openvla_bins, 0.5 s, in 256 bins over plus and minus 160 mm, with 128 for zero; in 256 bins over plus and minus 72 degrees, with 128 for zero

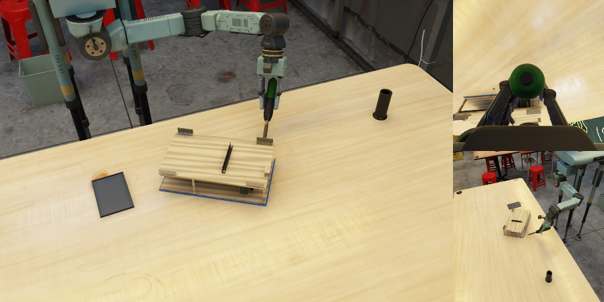R 140 -155 1424, -2 93 37, 96 12 -25, 30. Base. Camera 1713, -3 -73 -68

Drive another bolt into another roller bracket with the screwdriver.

125 139 118 128 128 128 3 128 128 128
